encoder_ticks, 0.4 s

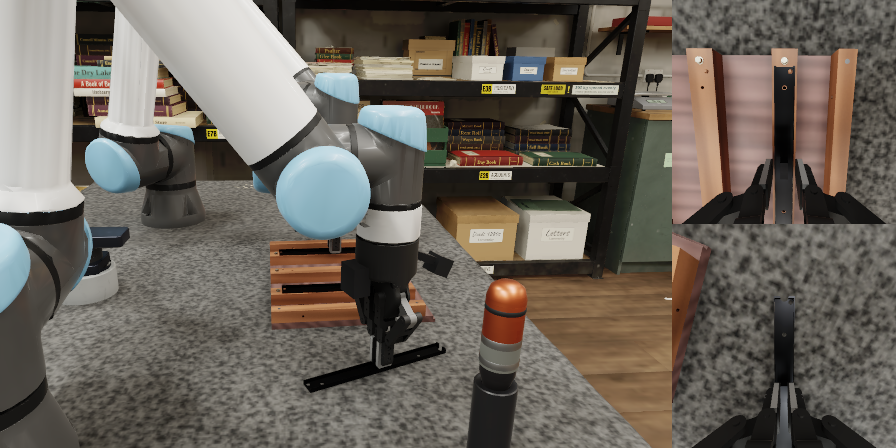R joints 4 9 133 142 90 -18, 454 -257 32, -1 0 -100, 38 -92 0, 7. L joints 26 13 122 135 90 28, 424 96 58, -1 0 -100, -4 100 0, 24. Camera 337 -841 379, 9 95 -30, 100 -9 1
2094,2152,3565,3668,3070,1838,7,2341,2194,3441,3582,3074,2368,24

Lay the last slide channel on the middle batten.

2120,2083,3524,3559,3070,1880,0,2318,2126,3435,3517,3076,2333,24
